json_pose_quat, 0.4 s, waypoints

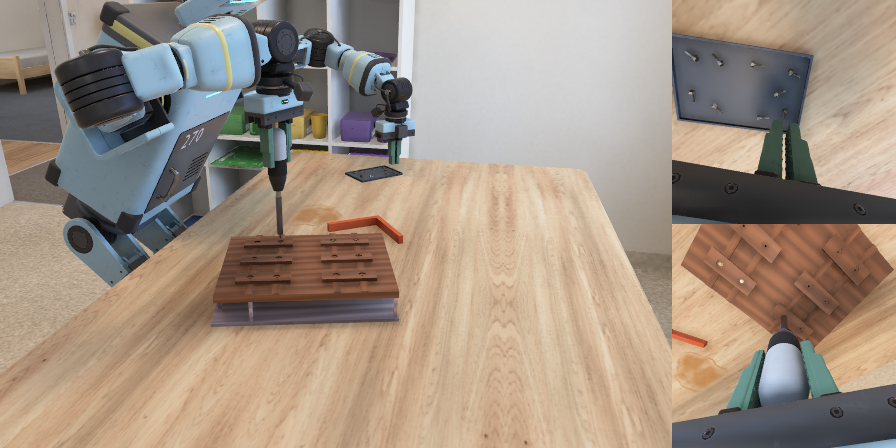R 408 -276 996, 0 0 -100, -34 -94 0, 36. L 517 426 805, -1 0 -100, 76 65 0, 5. Base. Camera 779 -1251 1286, -24 89 -38, 97 25 -1
{"right": {"position": [0.408, -0.276, 0.996], "rotation": [0.002, 0.985, -0.173, -0.001], "gripper": 0.036}, "left": {"position": [0.517, 0.426, 0.805], "rotation": [0.003, -0.419, -0.908, 0.000], "gripper": 0.005}, "base": [0.000, 0.000, 0.000]}

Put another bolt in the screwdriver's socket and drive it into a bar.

{"right": {"position": [0.407, -0.276, 0.984], "gripper": 0.001}, "left": {"gripper": 0.008}}
